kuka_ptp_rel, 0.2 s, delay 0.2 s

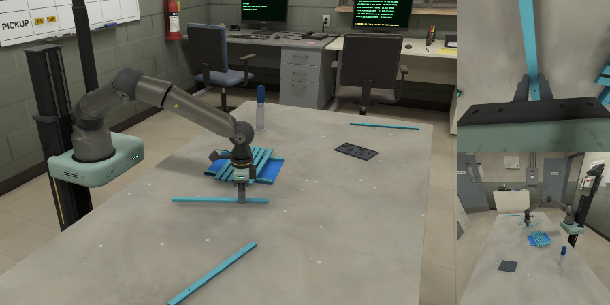R joints 24 57 39 72 -36 63 -4, 682 -33 40, 1 1 -100, -38 93 1, 17. Torso joints 430. Base. Camera 1145 -1056 725, -40 81 -42, 90 44 -2

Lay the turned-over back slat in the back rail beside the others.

PTP_REL {A1 -0.61, A2 -2.41, A3 1.91, A4 5.11, A5 -0.47, A6 -1.21, A7 -3.31}
GRIP(10.8)
